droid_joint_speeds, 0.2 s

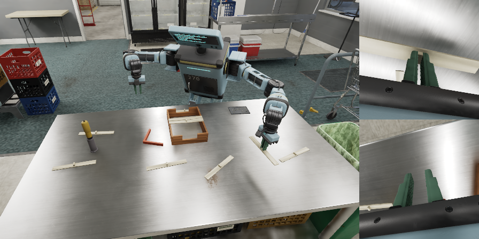R joints 122 76 -81 122 -84 99 16, 411 -371 941, 0 -1 -100, -50 87 -1, 22. L joints 115 56 -82 60 -94 91 -46, 591 520 872, 0 0 -100, -77 -64 0, 7. Torso joints 361. Base. Camera 1532 400 1681, -74 -30 -60, -37 93 0

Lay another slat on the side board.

[0.00, 0.00, 0.00, 0.00, 0.00, 0.00, 0.00, 0.80, 0.21, -0.01, 0.10, 0.46, 0.02, 0.33, 0.94, 1.00, 0.000, 0.000, 0.000, 0.00]
